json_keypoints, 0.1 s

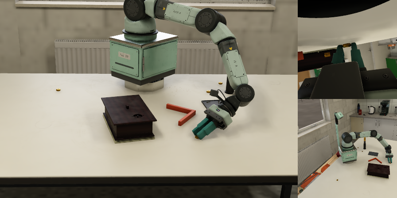R 522 -267 18, -29 -80 -52, 94 -34 0, 20. Camera 1315 -1418 710, -62 69 -38, 74 68 2
{"arm": {"points": [556.1, -171.0, 80.9, 502.8, -260.5, 18.2, 540.2, -274.0, 18.3]}}

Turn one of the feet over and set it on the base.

{"arm": {"points": [551.7, -182.5, 99.1, 502.8, -262.8, 22.1, 537.7, -275.3, 22.1]}}
